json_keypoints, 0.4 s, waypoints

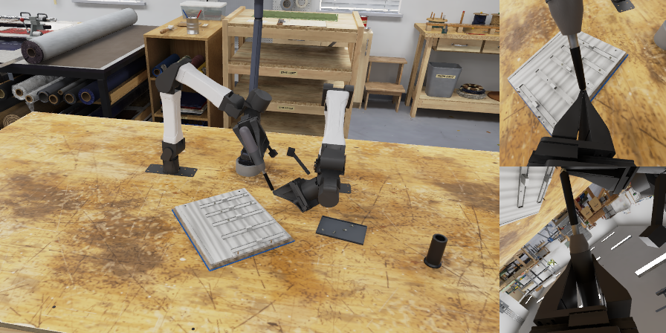R 294 74 219, 98 13 -17, -4 89 45, 31. L 304 141 110, -6 -77 -63, -90 31 -30, 2. Camera 1373 222 798, -86 -14 -49, -17 99 2
{"right": {"points": [177.1, 57.4, 239.6, 295.4, 50.9, 207.8, 293.1, 96.3, 231.0]}, "left": {"points": [311.2, 233.4, 186.2, 294.4, 144.3, 106.7, 314.6, 137.3, 113.5]}}

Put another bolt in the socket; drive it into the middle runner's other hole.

{"right": {"points": [177.2, 57.8, 239.9, 295.3, 53.0, 208.9, 293.4, 94.5, 230.0]}, "left": {"points": [312.6, 232.8, 186.6, 296.2, 143.7, 107.1, 315.9, 136.8, 113.8]}}
